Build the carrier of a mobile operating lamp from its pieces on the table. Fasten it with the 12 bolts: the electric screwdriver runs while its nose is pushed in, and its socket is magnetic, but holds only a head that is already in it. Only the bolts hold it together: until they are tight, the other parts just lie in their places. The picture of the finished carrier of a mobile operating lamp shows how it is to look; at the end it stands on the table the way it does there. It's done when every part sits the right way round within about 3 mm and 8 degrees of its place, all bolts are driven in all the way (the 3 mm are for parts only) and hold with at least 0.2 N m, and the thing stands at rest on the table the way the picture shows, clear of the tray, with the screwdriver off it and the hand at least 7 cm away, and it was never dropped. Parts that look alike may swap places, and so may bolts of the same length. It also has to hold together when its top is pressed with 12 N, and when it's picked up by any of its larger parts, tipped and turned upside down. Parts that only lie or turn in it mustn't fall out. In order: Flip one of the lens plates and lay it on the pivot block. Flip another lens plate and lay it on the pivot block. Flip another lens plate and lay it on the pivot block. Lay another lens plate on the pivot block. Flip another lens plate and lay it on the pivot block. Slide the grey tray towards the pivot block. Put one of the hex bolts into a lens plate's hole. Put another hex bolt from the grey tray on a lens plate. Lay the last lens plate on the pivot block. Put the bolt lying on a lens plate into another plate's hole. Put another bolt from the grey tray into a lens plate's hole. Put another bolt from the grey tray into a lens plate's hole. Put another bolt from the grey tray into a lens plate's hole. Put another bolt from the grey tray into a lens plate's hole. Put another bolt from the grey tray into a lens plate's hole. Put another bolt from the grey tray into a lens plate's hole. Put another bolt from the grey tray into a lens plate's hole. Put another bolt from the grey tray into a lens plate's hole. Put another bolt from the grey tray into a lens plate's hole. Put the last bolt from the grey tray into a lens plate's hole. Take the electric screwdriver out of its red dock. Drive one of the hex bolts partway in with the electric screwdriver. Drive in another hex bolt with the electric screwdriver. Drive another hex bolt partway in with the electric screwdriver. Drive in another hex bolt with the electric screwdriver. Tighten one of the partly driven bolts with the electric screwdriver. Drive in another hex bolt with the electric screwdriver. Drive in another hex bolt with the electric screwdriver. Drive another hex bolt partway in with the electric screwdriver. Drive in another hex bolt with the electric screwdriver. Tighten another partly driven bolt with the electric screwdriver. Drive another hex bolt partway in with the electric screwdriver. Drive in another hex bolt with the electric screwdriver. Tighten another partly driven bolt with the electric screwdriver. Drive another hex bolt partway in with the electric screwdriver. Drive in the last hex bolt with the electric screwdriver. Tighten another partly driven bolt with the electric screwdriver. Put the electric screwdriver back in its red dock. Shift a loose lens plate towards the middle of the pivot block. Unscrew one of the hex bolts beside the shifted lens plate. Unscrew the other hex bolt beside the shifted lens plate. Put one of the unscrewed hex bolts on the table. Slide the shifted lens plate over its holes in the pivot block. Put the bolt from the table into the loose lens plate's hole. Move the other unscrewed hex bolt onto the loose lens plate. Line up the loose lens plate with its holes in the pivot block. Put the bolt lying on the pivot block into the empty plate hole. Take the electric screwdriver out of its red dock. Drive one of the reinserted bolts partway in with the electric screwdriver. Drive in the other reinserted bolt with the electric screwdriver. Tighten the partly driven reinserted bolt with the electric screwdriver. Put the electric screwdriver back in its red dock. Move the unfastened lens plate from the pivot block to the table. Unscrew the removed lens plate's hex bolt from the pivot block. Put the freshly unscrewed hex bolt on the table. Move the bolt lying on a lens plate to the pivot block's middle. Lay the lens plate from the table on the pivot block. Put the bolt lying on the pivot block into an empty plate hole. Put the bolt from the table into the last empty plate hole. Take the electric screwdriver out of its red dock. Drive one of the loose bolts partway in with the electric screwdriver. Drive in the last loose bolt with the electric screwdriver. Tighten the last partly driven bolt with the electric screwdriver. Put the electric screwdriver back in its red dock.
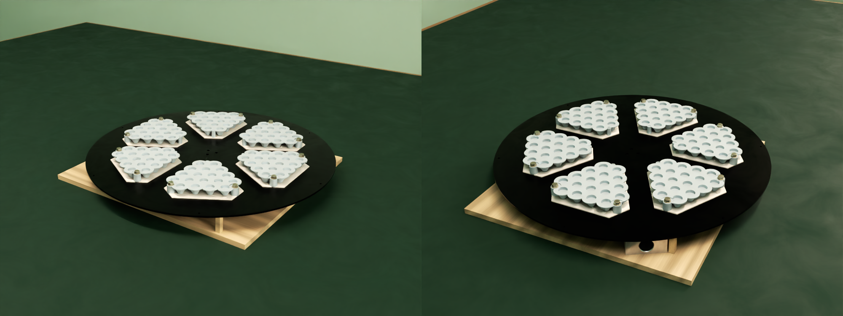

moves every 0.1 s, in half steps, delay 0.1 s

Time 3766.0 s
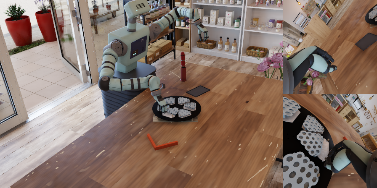C529 R517744627499600501550501414000t515531590i516545591m505537556e430695642 L605680766500600502433499574010t513473605i518449605m503450605e567647855

R497498500500446500500
R497498500501446499500
R499498499501448499500t501503499
R499500499500448500500
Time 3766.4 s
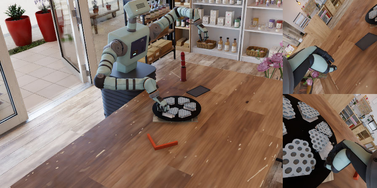C529 R517744627499600501581502441000t515531590i516545591m505537555e425691642 L605680766500600502433499574010t513473605i518449605m503450605e567647855

R497498500500448500500
R499498501501448499500
R499500501501446499500
R497500503500446500500
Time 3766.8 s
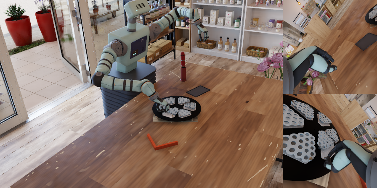C529 R516744626499600500598501478000t515531590i516545591m505537555e424688641 L605680766500600502433499574010t513473605i518449605m503450605e567647855

R497500503500448500500
R499500501501448499500
R499500501501446501500
R497500503501446501500
